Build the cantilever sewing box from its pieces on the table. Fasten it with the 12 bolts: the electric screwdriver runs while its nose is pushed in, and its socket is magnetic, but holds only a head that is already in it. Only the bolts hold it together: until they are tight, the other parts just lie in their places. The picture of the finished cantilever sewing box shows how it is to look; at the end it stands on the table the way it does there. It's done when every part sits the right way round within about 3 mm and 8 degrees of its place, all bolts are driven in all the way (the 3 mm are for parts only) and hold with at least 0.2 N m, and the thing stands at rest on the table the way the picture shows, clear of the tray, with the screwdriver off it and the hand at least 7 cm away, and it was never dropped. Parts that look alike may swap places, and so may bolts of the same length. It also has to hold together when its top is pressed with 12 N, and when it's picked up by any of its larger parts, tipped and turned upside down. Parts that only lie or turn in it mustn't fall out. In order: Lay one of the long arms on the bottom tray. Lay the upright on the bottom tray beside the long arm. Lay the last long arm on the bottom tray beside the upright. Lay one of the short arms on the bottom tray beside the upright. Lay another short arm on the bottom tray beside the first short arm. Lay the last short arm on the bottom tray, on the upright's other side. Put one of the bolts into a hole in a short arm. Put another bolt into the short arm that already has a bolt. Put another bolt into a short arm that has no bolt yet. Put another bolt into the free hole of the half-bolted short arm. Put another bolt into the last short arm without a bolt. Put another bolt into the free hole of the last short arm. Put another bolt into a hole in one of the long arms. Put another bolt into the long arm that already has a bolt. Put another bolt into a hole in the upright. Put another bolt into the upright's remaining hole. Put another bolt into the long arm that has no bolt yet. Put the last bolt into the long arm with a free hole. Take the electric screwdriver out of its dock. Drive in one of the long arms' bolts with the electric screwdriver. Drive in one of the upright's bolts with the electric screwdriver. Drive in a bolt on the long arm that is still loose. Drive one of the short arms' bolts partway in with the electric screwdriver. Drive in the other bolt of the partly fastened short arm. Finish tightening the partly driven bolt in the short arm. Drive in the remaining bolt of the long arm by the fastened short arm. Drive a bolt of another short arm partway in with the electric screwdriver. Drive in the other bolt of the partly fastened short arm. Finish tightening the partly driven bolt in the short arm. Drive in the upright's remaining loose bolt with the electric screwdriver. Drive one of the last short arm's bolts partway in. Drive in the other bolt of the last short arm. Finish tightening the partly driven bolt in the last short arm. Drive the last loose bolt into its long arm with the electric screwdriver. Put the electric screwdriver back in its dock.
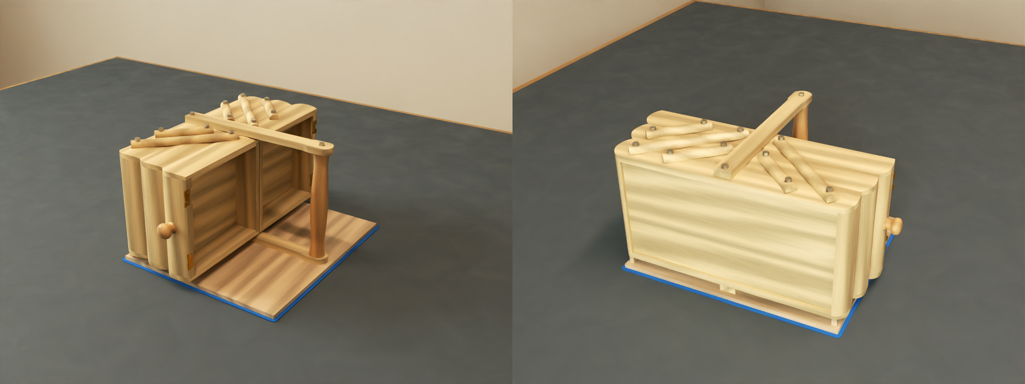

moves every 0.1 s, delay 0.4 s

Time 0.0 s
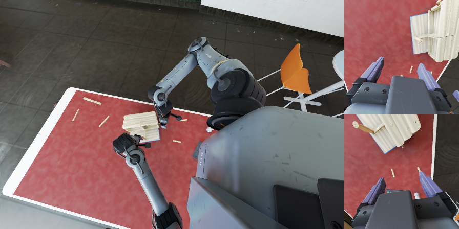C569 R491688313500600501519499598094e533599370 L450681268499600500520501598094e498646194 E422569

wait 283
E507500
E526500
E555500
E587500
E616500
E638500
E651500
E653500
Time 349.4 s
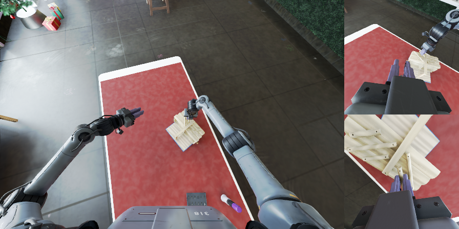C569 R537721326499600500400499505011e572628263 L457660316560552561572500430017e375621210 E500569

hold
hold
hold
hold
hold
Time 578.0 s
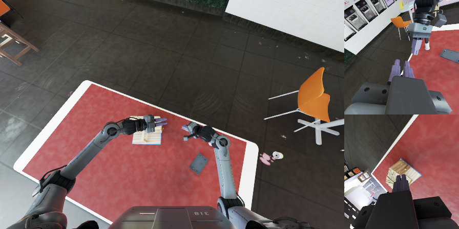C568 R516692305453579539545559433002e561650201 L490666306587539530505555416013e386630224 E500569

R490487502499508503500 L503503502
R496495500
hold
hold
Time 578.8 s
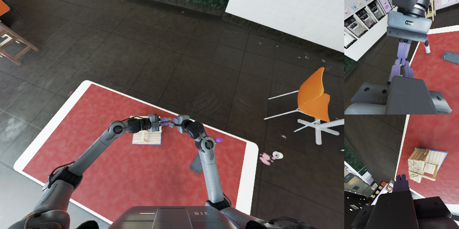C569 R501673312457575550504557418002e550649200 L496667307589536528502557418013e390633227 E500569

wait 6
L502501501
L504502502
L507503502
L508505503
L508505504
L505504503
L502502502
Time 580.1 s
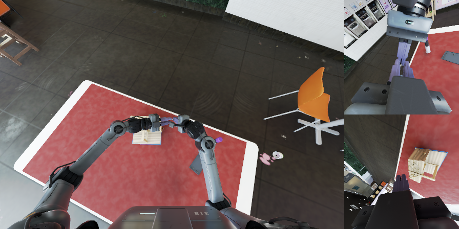C569 R501673312457575550504557418002e550649200 L497668307589536528502557418013e391633227 E500569

L501501501
hold
hold
hold
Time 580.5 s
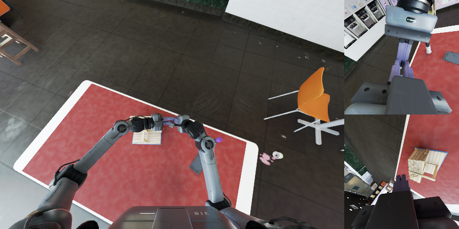C569 R501673312457575550504557418002e550649200 L500670309589536528502557418013e394634229 E500569

hold
hold
hold
hold
hold
L500500500500500500487
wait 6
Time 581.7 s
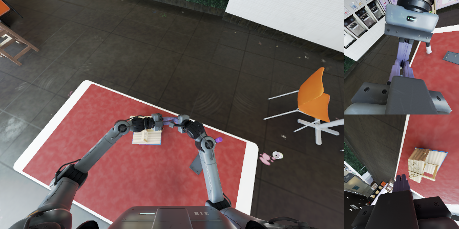C569 R501673312457575550504557418002e550649200 L500670309589536528502557418013e394634229 E500569

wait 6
R500500500500500501514
R500500500500500501508
R500500500500500500500
hold
hold
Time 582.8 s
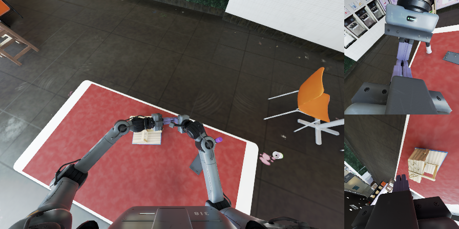C569 R501673312457575550504557418002e550649200 L500670309589536528502557418006e394634229 E500569

hold
hold
hold
hold
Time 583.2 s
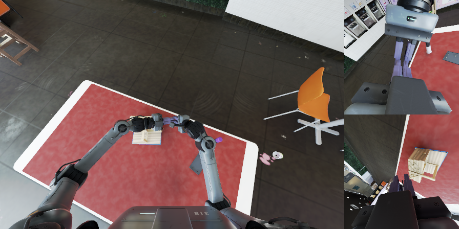C569 R501673312457575550504557418015e549649200 L500670309589536528502557418006e394634229 E500569

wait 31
R501501500 L499500500
R504505499500499499500 L496499499
R508511497501496498500 L491498498499499501500
R513519489502490495500 L483501499497496502500
R517526480504484493500e514501491 L476504503495493503500
R517531470505479490500 L470511507492491504500
R517533464505475488500 L465517512490489506500
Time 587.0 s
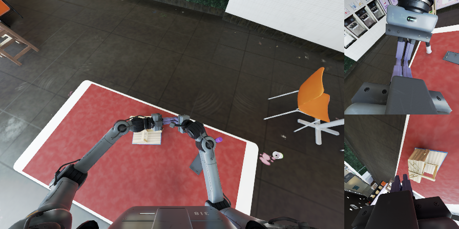C569 R502674312457575550504557418010e549649199 L500670309589536528502557418006e394634229 E500569

R517532462505474488500 L462520515489488507500
R518531463505475488500 L462520517488487507500
R519531462505475488500 L462521516488486507500
R518532461505474488500 L462521514488486507500
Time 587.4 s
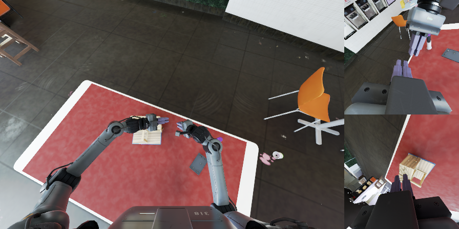C569 R509685303455577544528560425010e556650195 L490672310584543533508551414006e389632225 E500569

R519533461505474488500 L463522513488487507500
R519532462505474488500 L464521514489487507500
R519531464505475488500 L463520513489487507500
R519531464506475488500 L462520512489488507500
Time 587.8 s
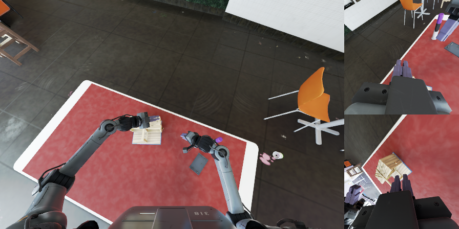C569 R517699286454583533565556448010e572648189 L473681316572557540521536409006e385629225 E500569

R521532462506474488500 L462520513489488507500
R523532461506474488500 L463520513488487507500
R522533461506474487500 L463520513488486507500
R520535461505473487500 L461520513488486507500
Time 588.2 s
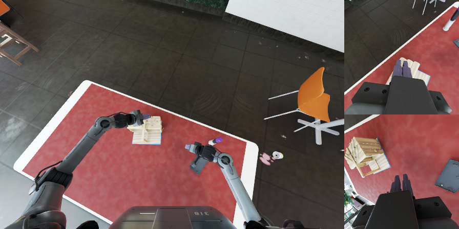C569 R525713270459588523588545483010e587643184 L456690322558571541537523410006e384627227 E500569

R519534462505473487500 L462521512488487507500
R519532465506474487500 L465521512489487507500
R519530466506475488500 L468520510490488507500
R517528469505478490500 L471519507491490506500
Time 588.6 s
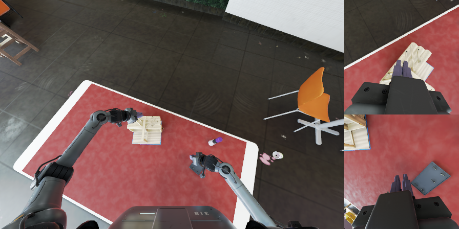C569 R536728252468593517593527523010e600636180 L439699327543582537552511416006e385626232 E500569

R512525478504484492500 L478516505493493504500
R505521487502490495500 L487513504496496503500
R501515494501495498500 L493510502498498502500
R500508498 L498506501
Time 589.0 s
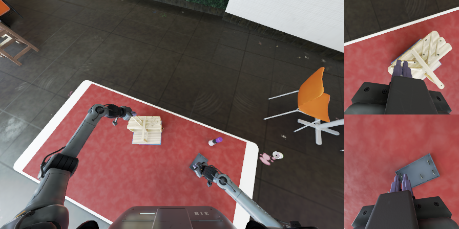C569 R545743236480597515580507560010e607632181 L423708332528591529567503426006e389625241 E500569

R500503499 L500503500
hold
R500500500
hold
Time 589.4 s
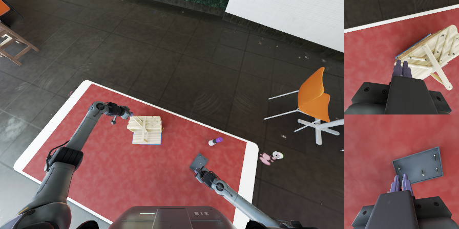C569 R548752230485598516568499573010e606633183 L416714333522595524572501431006e392624247 E500569

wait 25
R500501500 L500501500
R500503501500499500500 L500502500
R500505501 L501503500
R499505501500499500500 L501503501
R499505500 L500504501
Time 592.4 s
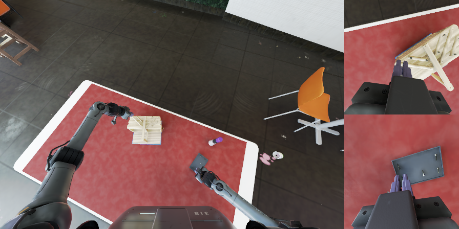C569 R549753230485598516568498573010e606634183 L416715333522595524572501431006e392624247 E500569

R499505501500499500500 L500504500
R499505501500498500500 L501503500
R500505501 L501503500
R500505501 L500504500
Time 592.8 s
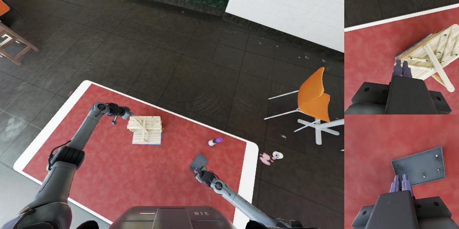C569 R548755230485598516567498574010e605634184 L417717333522595524572501431006e393624247 E500569

R500504501 L500504500
R501504500
R501502500
L500500500
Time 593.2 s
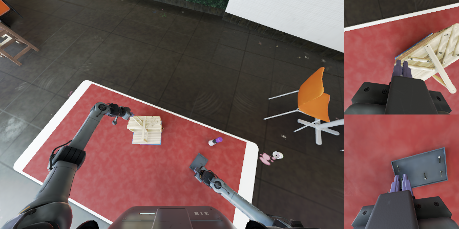C569 R548757230484598516566498575010e604636185 L417718333522595524572501431006e394625248 E500569

hold
hold
hold
hold
hold
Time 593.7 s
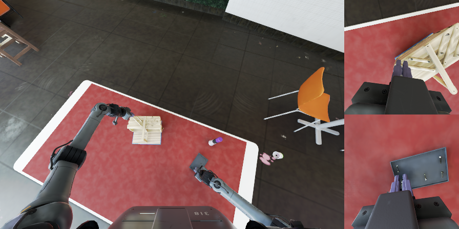C569 R548758231484598516566498575010e603636185 L417719333522595524572501431006e394625248 E500569

hold
R500501500
R500503500
R500503500
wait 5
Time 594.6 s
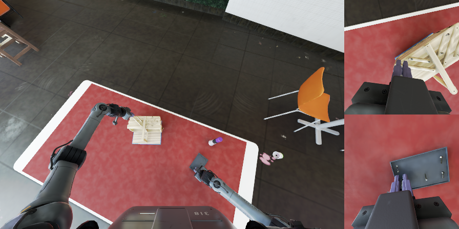C569 R548759230484598516566498575010e603637186 L417719333522595524572501431006e394625248 E500569

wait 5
L500503500
L500505500
L500504500
hold
hold
hold
hold
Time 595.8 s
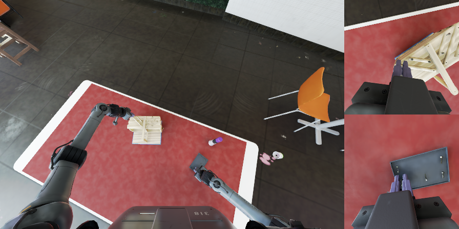C569 R548759230484598516566498575010e603637186 L417720333522595524572501431006e395625248 E500569

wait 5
R500501500 L500501500
L500502500
R500502500 L500503500
R500502500 L500503500
R500502500 L500503500
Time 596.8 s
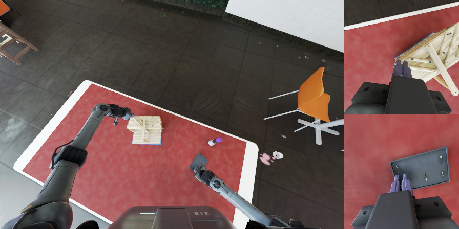C569 R548759230484598516566498575010e602637186 L417721333522595524572501431006e395625248 E500569

R500502500
R500502500 L500501500
R499502500 L500501500
R500503500 L500502500
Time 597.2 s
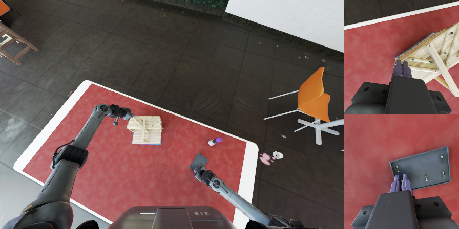C569 R548760230484598516566498575010e602637186 L417722333522595524572501431006e396625249 E500569

hold
R500502500 L500501500
hold
R500501500500499500500 L500502500
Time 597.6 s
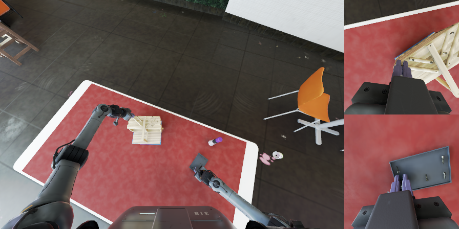C569 R548761230484598516566498575010e602637186 L417723333522595524572501431006e396625249 E500569

hold
R500502500500500500500
hold
hold
hold
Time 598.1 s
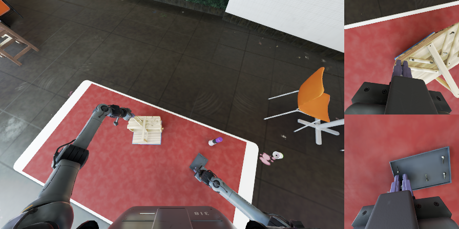C569 R548761230484598515565498576010e602637186 L417723333522595524572501431006e396625249 E500569

hold
Re495501495
hold
hold
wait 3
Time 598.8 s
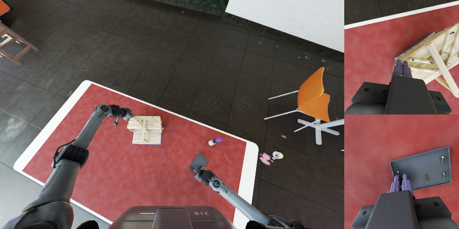C569 R548761230485598515565499576010e601637185 L417723333522595524572501431006e396625249 E500569

R500502500500500500497 L500502499500500500515
L500502500500500500507
R500502500500500500497
hold
R500502500500500500497 L500499500
R500502500500500500497
hold
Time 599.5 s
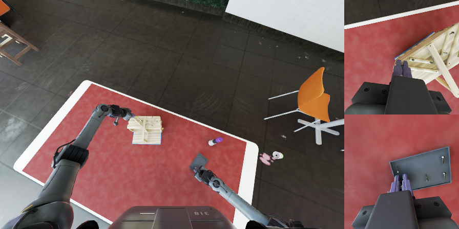C569 R548761230485598515565499576010e601637185 L417723333522595524572501431012e396625249 E500569

hold
hold
hold
hold
